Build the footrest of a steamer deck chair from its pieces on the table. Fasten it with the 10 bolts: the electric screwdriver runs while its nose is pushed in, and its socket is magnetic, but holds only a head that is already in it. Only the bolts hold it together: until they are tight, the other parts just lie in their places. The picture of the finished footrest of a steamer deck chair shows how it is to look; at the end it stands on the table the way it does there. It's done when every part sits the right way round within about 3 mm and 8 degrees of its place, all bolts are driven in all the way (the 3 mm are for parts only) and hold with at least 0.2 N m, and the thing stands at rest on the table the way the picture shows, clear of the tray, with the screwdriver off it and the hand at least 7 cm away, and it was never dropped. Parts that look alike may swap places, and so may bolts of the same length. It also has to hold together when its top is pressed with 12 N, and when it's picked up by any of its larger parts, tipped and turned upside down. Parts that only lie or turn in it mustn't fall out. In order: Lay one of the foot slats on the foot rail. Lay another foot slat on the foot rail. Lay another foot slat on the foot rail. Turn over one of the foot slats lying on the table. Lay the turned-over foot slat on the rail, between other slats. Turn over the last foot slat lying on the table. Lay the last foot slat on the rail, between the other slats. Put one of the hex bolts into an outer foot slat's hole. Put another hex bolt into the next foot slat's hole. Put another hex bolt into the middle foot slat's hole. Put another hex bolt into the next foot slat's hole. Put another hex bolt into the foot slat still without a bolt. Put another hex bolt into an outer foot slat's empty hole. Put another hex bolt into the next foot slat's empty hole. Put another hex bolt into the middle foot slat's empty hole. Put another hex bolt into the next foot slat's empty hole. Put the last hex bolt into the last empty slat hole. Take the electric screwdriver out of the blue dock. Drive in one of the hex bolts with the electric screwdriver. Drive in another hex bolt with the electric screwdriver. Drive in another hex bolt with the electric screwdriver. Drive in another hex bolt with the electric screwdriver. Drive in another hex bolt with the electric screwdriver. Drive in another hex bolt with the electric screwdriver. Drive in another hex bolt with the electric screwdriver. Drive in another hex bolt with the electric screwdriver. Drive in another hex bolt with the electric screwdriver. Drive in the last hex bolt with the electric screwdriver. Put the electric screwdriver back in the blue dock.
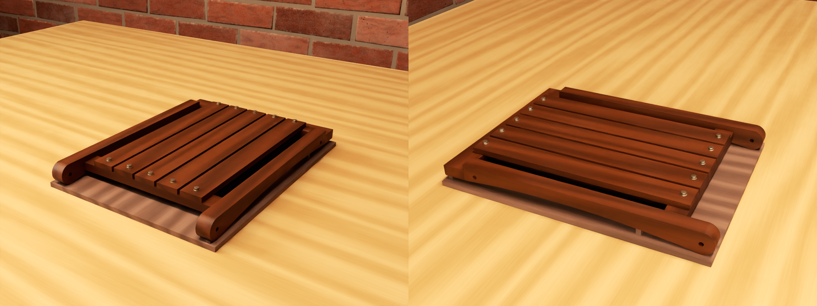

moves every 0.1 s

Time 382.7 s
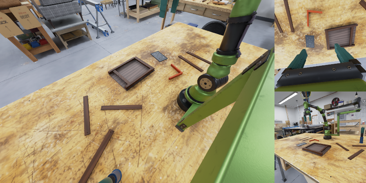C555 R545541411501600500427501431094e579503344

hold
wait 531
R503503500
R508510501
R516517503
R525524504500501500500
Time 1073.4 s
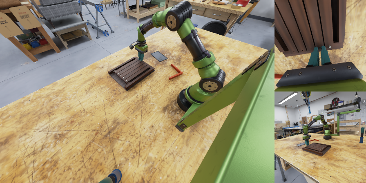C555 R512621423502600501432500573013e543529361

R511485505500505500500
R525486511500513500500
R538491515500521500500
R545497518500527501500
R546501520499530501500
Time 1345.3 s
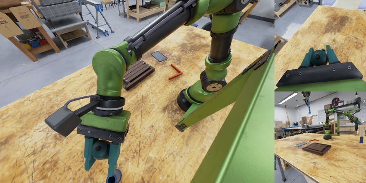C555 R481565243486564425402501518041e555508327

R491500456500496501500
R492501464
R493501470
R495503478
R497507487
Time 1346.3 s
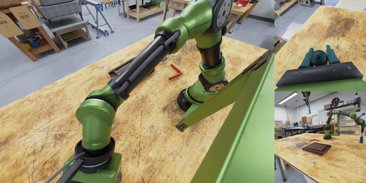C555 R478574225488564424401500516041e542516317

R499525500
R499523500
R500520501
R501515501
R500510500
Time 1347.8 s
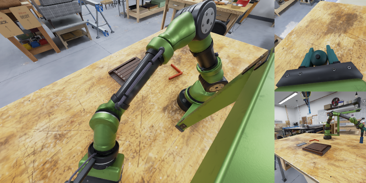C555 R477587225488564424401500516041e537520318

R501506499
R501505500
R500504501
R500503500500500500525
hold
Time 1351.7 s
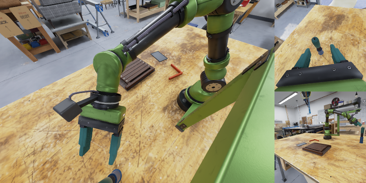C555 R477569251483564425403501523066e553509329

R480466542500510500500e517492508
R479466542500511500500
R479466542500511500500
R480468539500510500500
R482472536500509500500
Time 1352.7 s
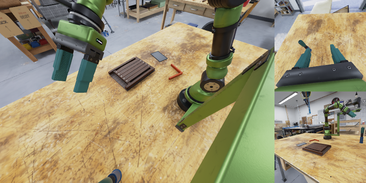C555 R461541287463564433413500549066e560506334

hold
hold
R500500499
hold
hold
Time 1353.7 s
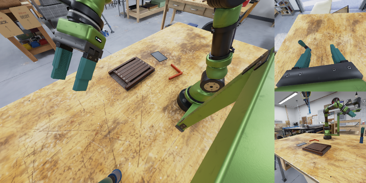C555 R460540287463564433413500549066e559507334

done
